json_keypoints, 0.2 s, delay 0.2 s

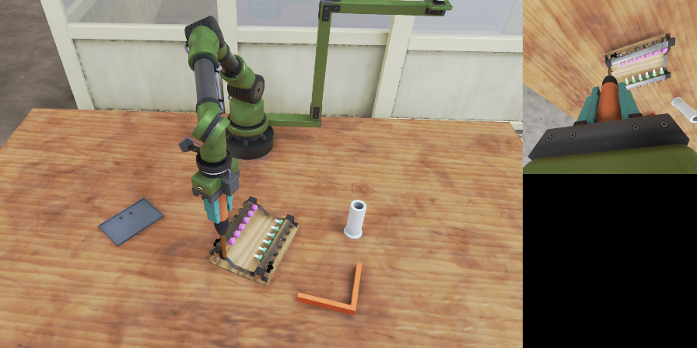R 490 -18 204, 0 0 -100, -87 50 0, 32. Camera 1109 109 884, -74 -4 -68, -6 100 0
{"arm": {"points": [490.0, -18.0, 324.2, 512.3, -30.5, 204.2, 467.2, -4.6, 204.3]}}

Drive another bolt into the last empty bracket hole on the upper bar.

{"arm": {"points": [490.5, -18.0, 321.3, 505.4, -26.3, 201.3, 475.2, -8.9, 201.4]}}
